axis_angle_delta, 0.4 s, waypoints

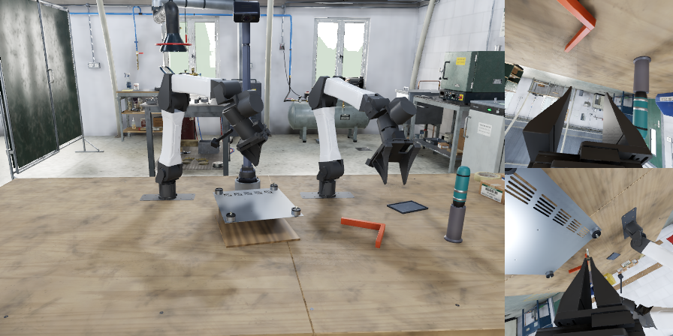R 254 16 184, -10 57 -81, -91 27 30, 6. L 375 421 156, 73 1 -69, -6 100 -5, 56. Camera 1451 -45 502, -96 4 -27, 4 100 0

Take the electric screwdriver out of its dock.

right position: 0.1 -7.9 -2.1; rotation: -0.57 -0.27 -0.77 22.2; gripper: 0.0
left position: 2.1 10.0 -3.0; rotation: 0.16 -0.12 0.98 21.3; gripper: 6.2
